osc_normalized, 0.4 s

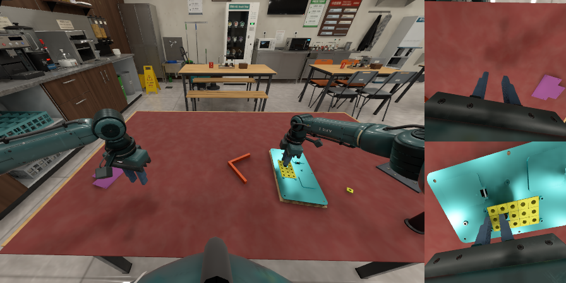R 593 -332 35, 1 -1 -100, -99 15 -1, 19. L 401 250 133, 0 -1 -100, 21 98 -1, 30. Base. Camera 116 2 516, 79 2 -61, 2 -100 0

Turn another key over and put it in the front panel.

[0.000, 0.000, 0.000, 0.000, 0.000, 0.000, 0.39, 0.000, 0.000, 0.000, 0.000, 0.000, 0.000, 0.45, 0.000, 0.000, 0.000]
